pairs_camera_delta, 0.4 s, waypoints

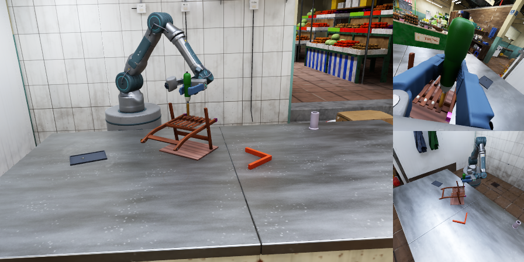R -61 -180 1424, -40 37 -84, -91 -11 39, 25. Base. Camera 534, -3 -95 -32

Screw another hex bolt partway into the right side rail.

position x=+0 y=+2 z=+0 rotation rx=-0.3 ry=+0.1 rz=-0.1 grip=-25
